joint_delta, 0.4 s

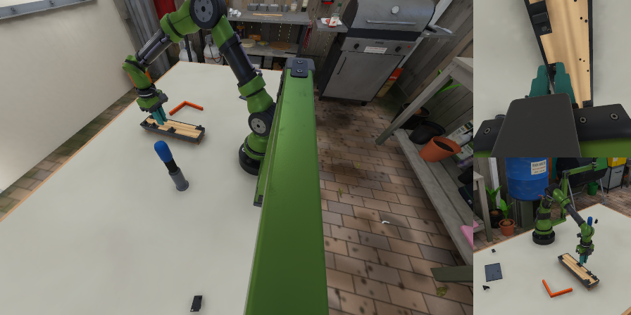R joints 25 34 26 93 -36 70 -4, 445 -45 95, -4 0 -100, -14 -99 1, 13. Camera -3 427 540, 14 -60 -78, -97 -23 0

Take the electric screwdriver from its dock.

R493418473557550498662500
